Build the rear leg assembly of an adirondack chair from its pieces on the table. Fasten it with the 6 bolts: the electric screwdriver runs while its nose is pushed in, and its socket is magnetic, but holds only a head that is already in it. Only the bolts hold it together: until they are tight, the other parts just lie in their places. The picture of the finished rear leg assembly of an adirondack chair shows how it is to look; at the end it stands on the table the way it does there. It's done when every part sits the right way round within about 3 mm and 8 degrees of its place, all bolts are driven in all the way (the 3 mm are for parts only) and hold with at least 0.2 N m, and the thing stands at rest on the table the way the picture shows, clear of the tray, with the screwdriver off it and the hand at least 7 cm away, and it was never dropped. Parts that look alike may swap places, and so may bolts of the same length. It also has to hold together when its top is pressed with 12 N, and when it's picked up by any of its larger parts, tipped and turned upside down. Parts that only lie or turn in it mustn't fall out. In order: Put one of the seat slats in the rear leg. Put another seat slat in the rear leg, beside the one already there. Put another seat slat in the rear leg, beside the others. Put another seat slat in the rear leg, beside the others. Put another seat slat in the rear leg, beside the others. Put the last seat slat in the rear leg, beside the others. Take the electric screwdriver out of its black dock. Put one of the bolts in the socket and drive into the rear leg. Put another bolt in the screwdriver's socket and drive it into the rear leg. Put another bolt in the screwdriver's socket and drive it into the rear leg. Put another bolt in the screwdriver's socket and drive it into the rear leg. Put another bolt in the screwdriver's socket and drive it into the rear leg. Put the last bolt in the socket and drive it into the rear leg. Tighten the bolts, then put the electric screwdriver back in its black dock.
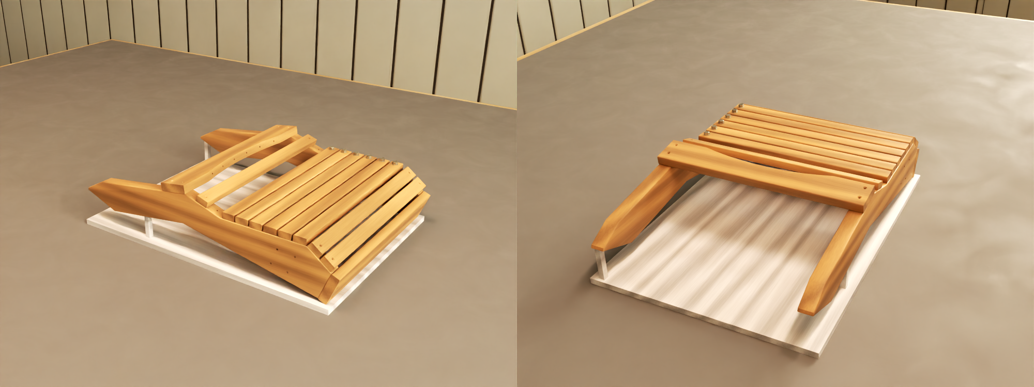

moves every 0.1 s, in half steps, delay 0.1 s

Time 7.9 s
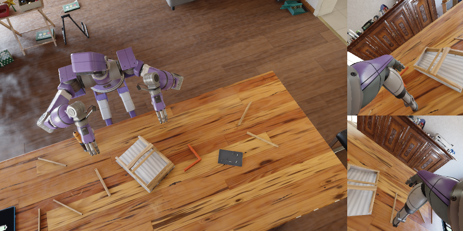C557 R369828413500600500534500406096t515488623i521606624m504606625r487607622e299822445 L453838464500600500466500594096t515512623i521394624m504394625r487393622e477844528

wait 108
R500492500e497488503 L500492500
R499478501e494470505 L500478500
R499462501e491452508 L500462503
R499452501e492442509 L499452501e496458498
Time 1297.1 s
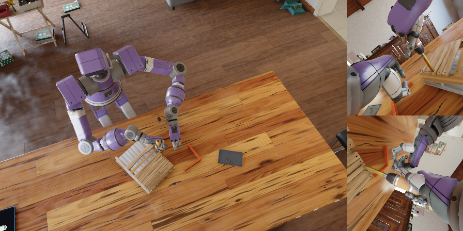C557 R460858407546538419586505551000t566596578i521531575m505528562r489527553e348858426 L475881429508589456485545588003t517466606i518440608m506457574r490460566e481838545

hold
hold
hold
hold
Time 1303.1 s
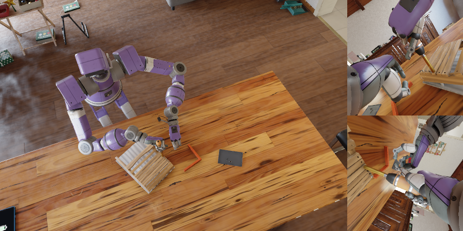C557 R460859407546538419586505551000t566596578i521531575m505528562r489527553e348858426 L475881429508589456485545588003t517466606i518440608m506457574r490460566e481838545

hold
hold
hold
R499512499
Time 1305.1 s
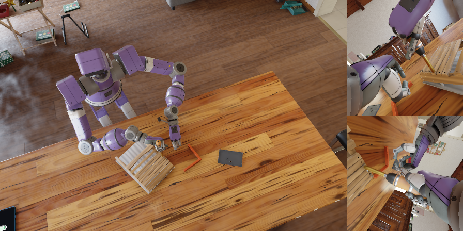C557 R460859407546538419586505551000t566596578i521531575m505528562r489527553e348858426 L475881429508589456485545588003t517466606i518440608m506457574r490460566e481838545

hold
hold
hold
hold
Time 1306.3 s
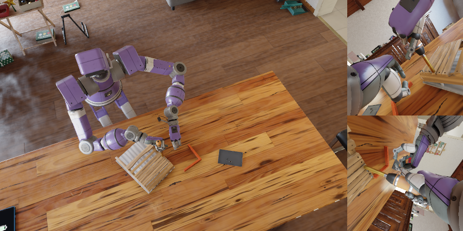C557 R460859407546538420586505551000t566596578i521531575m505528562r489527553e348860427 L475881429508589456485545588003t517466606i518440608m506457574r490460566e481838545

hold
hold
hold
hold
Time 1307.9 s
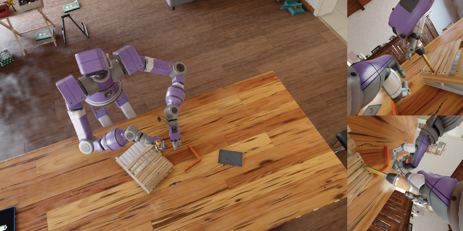C557 R460859407546538420586505551000t566596578i521531575m505528562r489527553e348860427 L475881429508589456485545588003t517466606i518440608m506457574r490460566e481838545

hold
hold
hold
hold
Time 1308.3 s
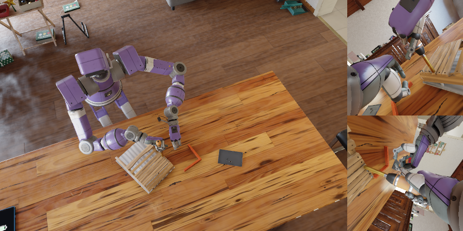C557 R460859407546538420586505551000t566596578i521531575m505528562r489527553e348860427 L475881429508589456485545588003t517466606i518440608m506457574r490460566e481838545

hold
hold
hold
hold
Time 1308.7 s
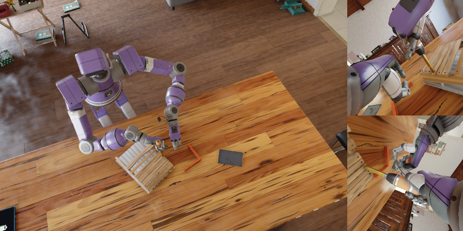C557 R460859407546538420586505551000t566596578i521531575m505528562r489527553e348860427 L475881429508589456485545588003t517466606i518440608m506457574r490460566e481838545

hold
hold
hold
hold
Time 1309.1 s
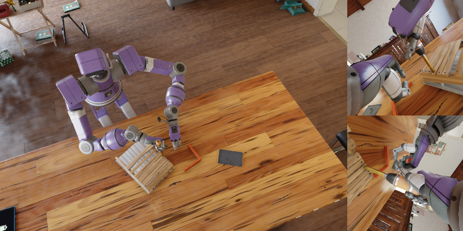C557 R460859407546538420586505551000t566596578i521531575m505528562r489527553e348860427 L475881429508589456485545588003t517466606i518440608m506457574r490460566e481838545

hold
R499508499
R500504500
R499502501
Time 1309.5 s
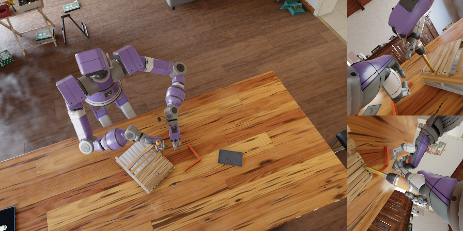C557 R460859407546538419586505551000t566596578i521531575m505528562r489527553e348860427 L475881429508589456485545588003t517466606i518440608m506457574r490460566e481838545

R499500501
R499498501
R499498501
R499498501
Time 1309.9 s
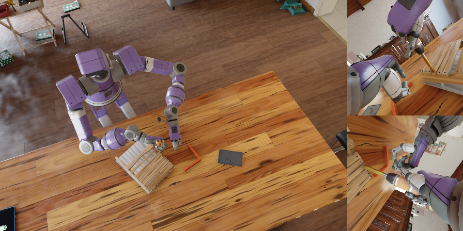C557 R460858408545537419586505551000t566596578i521531575m505528562r489527553e349860427 L475881429508589456485545588003t517466606i518440608m506457574r490460566e482838545

R499496501
hold
R500496500
hold
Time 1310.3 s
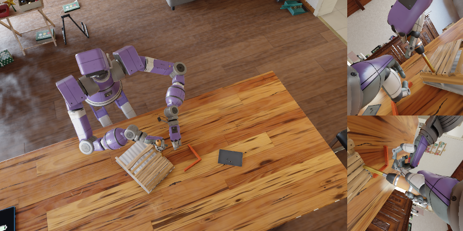C557 R460858408546537419586506551000t566596578i521532575m505528562r489527553e348860427 L475881429508589456485545588003t517466606i518440608m506457574r490460566e482838545

hold
hold
hold
hold
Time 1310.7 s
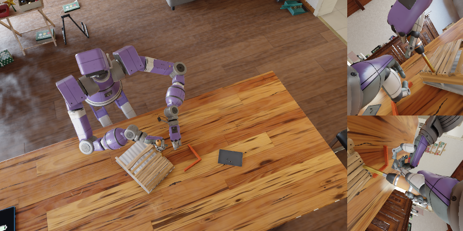C557 R460858408546537419586505551000t566596578i521531575m505528562r489527553e348860427 L475881429508589456485545588003t517466606i518440608m506457574r490460566e482838545

hold
hold
hold
hold
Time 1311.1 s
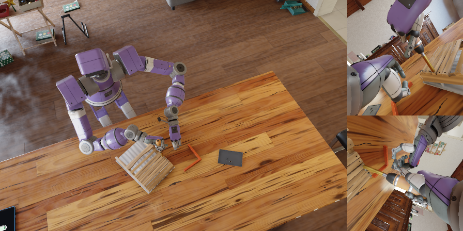C557 R460857408546537419586505551000t566596578i521531575m505528562r489527553e349860427 L475881429508589456485545588003t517466606i518440608m506457574r490460566e482838545

R506500500498500504500
R507500502498500507500
R502498506497500503500
R495498507496500496500
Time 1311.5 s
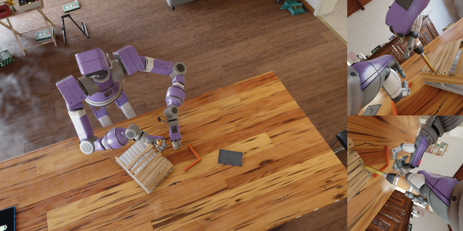C557 R461857408545537419586508551000t566596578i521531575m505528562r489527553e350859427 L475881429508589456485545588003t517466606i518440608m506457574r490460566e481838545

R491498505498500491500
R490498501502500493500
R492500494506500495500
R495502491509500498500
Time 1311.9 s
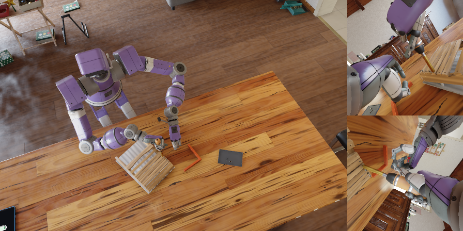C557 R459857408546534418586505551000t566596578i521531575m505528562r489527553e348861428 L475881429508589456485545588003t517466606i518440608m506457574r490460566e481838545

R499502490508500503500
R505500493507500507500
R509500495502500509500
R511500501500500508500
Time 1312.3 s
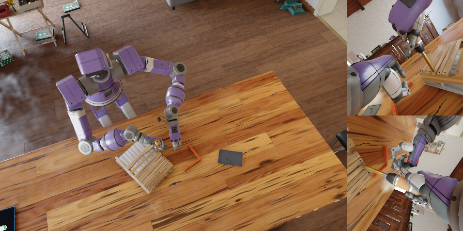C557 R459858407545539420586504551000t566596578i521532575m505528562r489527553e348859427 L475881429508589456485545588003t517466606i518440608m506457574r490460566e482838545

R508500506495500507500
R504498507494500502500
R497498505497500497500
R491500502500500494500
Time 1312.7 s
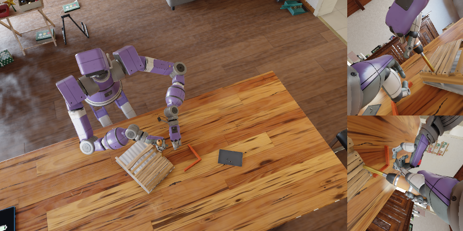C557 R461857407544537419586508551000t566596578i521531575m505528562r489527553e350858426 L475881429508589456485545588003t517466606i518440608m506457574r490460566e481838545

R493500501502500496500
hold
hold
R500498500
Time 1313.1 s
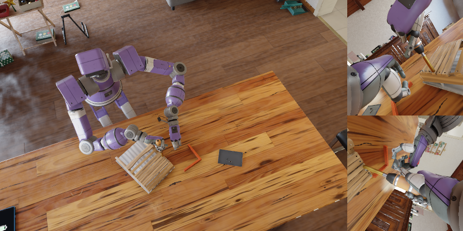C557 R460858408545537419586506551000t566596578i521532575m505528562r489527553e349860427 L475881429508589456485545588003t517466606i518440608m506457574r490460566e481838545

hold
hold
hold
hold
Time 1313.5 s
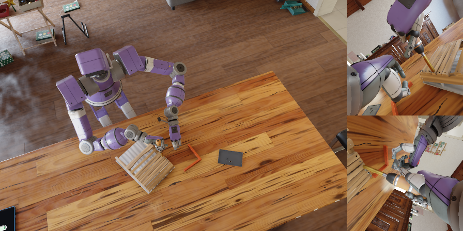C557 R460857408545537419586506551000t566596578i521532575m505528562r489527553e349860427 L475881429508589456485545588003t517466606i518440608m506457574r490460566e481838545

hold
R500494500
R500486500
R500480500
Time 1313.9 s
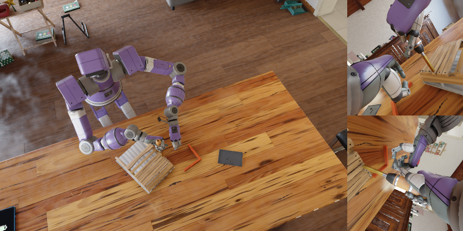C557 R460857407545537419586506551000t566596578i521532575m505528562r489527553e349859427 L475881429508589456485545588003t517466606i518440608m506457574r490460566e481838545

R499478501
R499484501
hold
R500498500
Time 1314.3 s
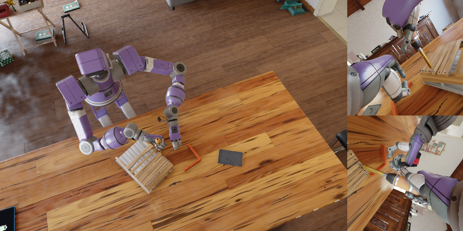C557 R460853408545537419586506551000t566596578i521532575m505528562r489527553e350858426 L475881429508589456485545588003t517466606i518440608m506457574r490460566e481838545

hold
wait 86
R500498500e494480478
Re490458458
Re490446450
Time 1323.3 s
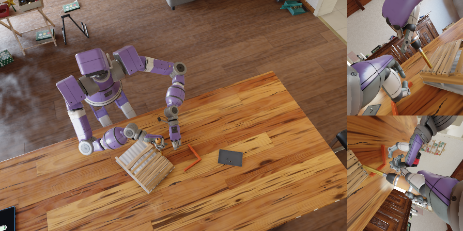C557 R460853408545536419586506551000t566596578i521532575m505528562r489527553e349857424 L475881429508589456485545588003t517466606i518440608m506457574r490460566e481838545

Re491444454
Re494442457
Re496456469
hold
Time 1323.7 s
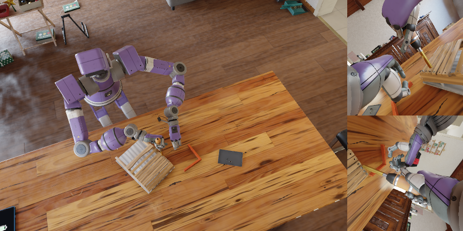C557 R460853408545536419586506551000t566596578i521532575m505528562r489527553e348846415 L475881429508589456485545588003t517466606i518440608m506457574r490460566e481838545

hold
hold
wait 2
Lt500499500i500501500
R495498494507504502500 L508502500500494503500t500498499i500502499
